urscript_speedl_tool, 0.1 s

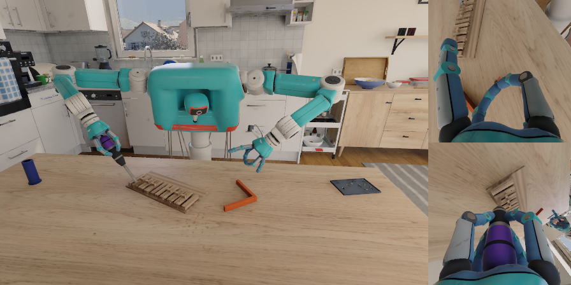R -398 381 811, 52 84 -15, 82 -54 -20, 29, tips 0 -21 123, 20 0 122, 0 22 122, -22 0 122. L 112 440 812, -71 70 8, -12 -23 97, 0, tips 0 5 111, 85 0 117, 0 -6 111, -84 0 117. Base. Camera 535, -1 40 92, 100 2 0

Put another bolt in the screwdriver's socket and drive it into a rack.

speedl(in_tool([0.000, 0.000, 0.000, 0.00, 0.00, 0.00]), a=5) # right
rq_move(226) # right
set_thumb([0.000, -0.001, 0.011]) # right
set_index([0.000, 0.000, 0.010]) # right
set_middle([0.000, 0.000, 0.000]) # right
set_ring([0.000, 0.000, 0.010]) # right
speedl(in_tool([0.126, 0.010, 0.110, -0.04, 0.35, 0.95]), a=5) # left
rq_move(255) # left
set_thumb([0.000, 0.000, 0.000]) # left
set_index([0.000, 0.000, 0.000]) # left
set_middle([0.000, 0.000, 0.000]) # left
set_ring([0.000, 0.000, 0.000]) # left
set_base([0.000, 0.000, 0.00])
